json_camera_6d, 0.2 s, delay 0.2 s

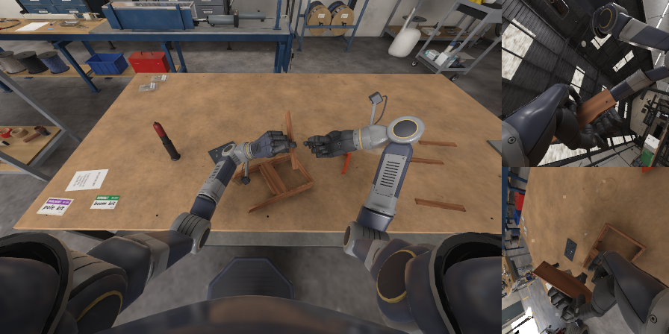R 173 -81 533, -100 8 5, 5 3 100, 33, tips 15 14 109, 15 80 109, 6 44 74, -10 40 66, -21 39 60. L 142 -63 530, 99 -11 3, -2 10 99, 24, tips 16 -19 107, 17 -73 108, 6 -45 63, -10 -43 56, -22 -42 51. Base. Head 0 55. Camera 669, 0 -57 -82
{"right": {"position": [0.173, -0.081, 0.533], "rotation": [-0.075, -0.997, 0.033, 0.053, 0.029, 0.998], "gripper": 0.033, "thumb": [0.015, 0.014, 0.109], "index": [0.015, 0.080, 0.109], "middle": [0.006, 0.044, 0.074], "ring": [-0.010, 0.040, 0.066], "little": [-0.021, 0.039, 0.060]}, "left": {"position": [0.142, -0.063, 0.530], "rotation": [0.108, 0.989, -0.097, -0.017, 0.099, 0.995], "gripper": 0.024, "thumb": [0.016, -0.019, 0.107], "index": [0.017, -0.073, 0.108], "middle": [0.006, -0.045, 0.063], "ring": [-0.010, -0.043, 0.056], "little": [-0.022, -0.042, 0.051]}, "base": [0.000, 0.000, 0.000], "head": [-0.001, 0.958]}

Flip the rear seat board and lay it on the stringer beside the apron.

{"right": {"position": [0.197, -0.072, 0.533], "rotation": [-0.396, -0.905, -0.157, 0.235, -0.265, 0.935], "gripper": 0.033, "thumb": [0.015, 0.013, 0.108], "index": [0.015, 0.080, 0.109], "middle": [0.006, 0.043, 0.074], "ring": [-0.010, 0.040, 0.065], "little": [-0.021, 0.039, 0.060]}, "left": {"position": [0.142, -0.063, 0.530], "rotation": [0.091, 0.991, -0.095, -0.049, 0.099, 0.994], "gripper": 0.009, "thumb": [0.016, -0.028, 0.105], "index": [0.018, -0.064, 0.105], "middle": [0.006, -0.045, 0.063], "ring": [-0.010, -0.043, 0.056], "little": [-0.021, -0.041, 0.052]}, "base": [0.000, 0.000, 0.000], "head": [-0.002, 0.958]}
